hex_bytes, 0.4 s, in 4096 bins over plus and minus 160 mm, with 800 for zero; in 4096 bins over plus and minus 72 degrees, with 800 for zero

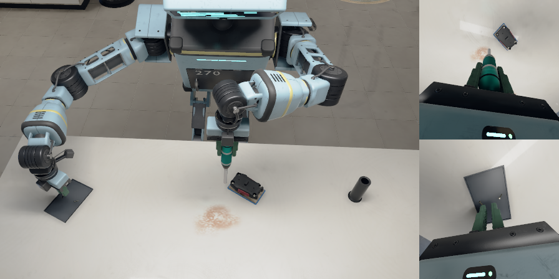R -507 1012 600, 3 100 4, 88 -1 -48, 12. L 46 786 597, 0 100 -1, 100 0 -6, 32. Base. Camera 1073, 0 78 63, 100 0 0

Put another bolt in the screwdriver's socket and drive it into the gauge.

7947287FE80C7CD7EBE40800800800800800800FF9800800800
